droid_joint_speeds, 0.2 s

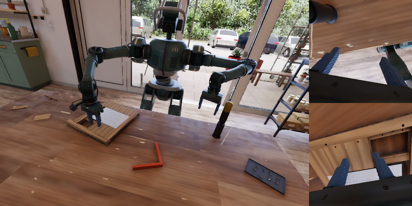R joints 89 38 -107 65 -80 71 41, 577 -281 55, 1 6 -100, -26 -96 -6, 52. L joints 93 85 -102 133 -96 83 23, 311 327 108, 1 0 -100, -42 -91 0, 88. Torso joints 339. Base. Camera 1106 129 563, -85 -15 -51, -22 97 8

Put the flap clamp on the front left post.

[0.20, 0.23, -0.04, 0.18, 0.20, 0.47, 0.93, 0.58, 0.00, 0.00, 0.00, 0.00, 0.00, 0.00, 0.00, 0.20, 0.000, 0.000, 0.000, 0.00]
